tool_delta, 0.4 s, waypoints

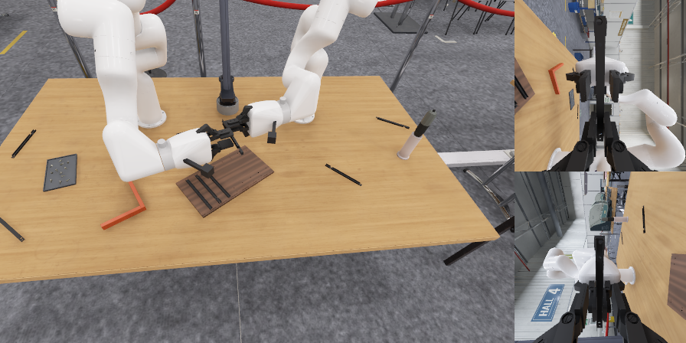R -65 519 549, 90 1 45, 0 100 -1, 32. L -43 518 609, -90 0 -44, 0 -100 0, 9. Camera 1514, 4 77 64, 100 -6 0

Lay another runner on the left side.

R500499500500500500468 L500500500500500500491
